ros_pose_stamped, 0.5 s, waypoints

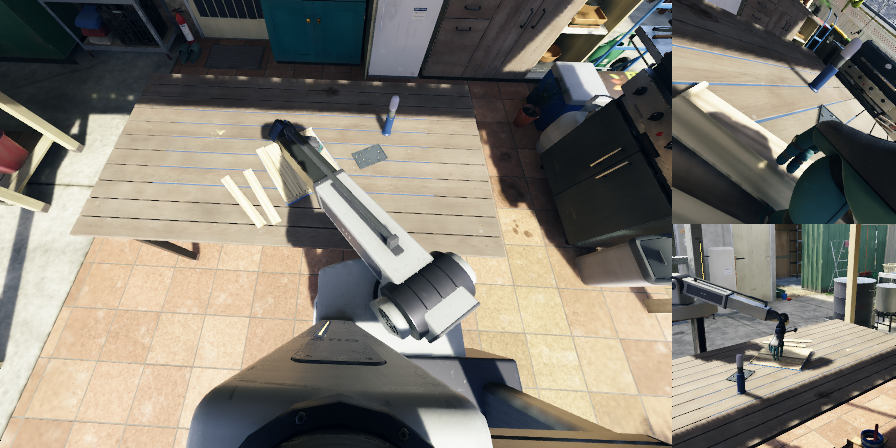R 685 310 33, 0 0 -100, 44 -90 0, 48, tips 15 16 122, 24 79 123, 6 79 123, -9 32 78, -18 32 70. Base. Camera 10 174 884, 36 1 -93, 3 -100 0
pose: {position: {x: 0.6849, y: 0.3097, z: 0.0332}, orientation: {x: -0.974, y: -0.228, z: -0.002, w: 0.001}}
gripper: {position: 0.0478}
thumb: {thumb_x: 0.0151, thumb_y: 0.0162, thumb_z: 0.1222}
index: {index_x: 0.0239, index_y: 0.0790, index_z: 0.1227}
middle: {middle_x: 0.0061, middle_y: 0.0788, middle_z: 0.1228}
ring: {ring_x: -0.0088, ring_y: 0.0316, ring_z: 0.0779}
little: {little_x: -0.0179, little_y: 0.0322, little_z: 0.0702}
base: {forward: 0.0000, left: 0.0000, turn_left: 0.000}

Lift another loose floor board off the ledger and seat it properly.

pose: {position: {x: 0.6853, y: 0.3093, z: 0.0249}, orientation: {x: -0.974, y: -0.228, z: -0.002, w: 0.001}}
thumb: {thumb_x: 0.0151, thumb_y: 0.0163, thumb_z: 0.1222}
index: {index_x: 0.0240, index_y: 0.0789, index_z: 0.1228}
middle: {middle_x: 0.0059, middle_y: 0.0792, middle_z: 0.1230}
ring: {ring_x: -0.0091, ring_y: 0.0310, ring_z: 0.0769}
little: {little_x: -0.0177, little_y: 0.0323, little_z: 0.0705}
base: {forward: 0.0000, left: 0.0001, turn_left: 0.000}
